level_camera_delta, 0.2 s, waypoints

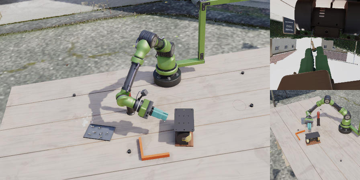R 28 1074 1077, 89 35 -28, 19 27 94, 8. Camera 1210, -7 64 77, 99 11 0

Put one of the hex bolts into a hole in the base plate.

R570490485517512458492
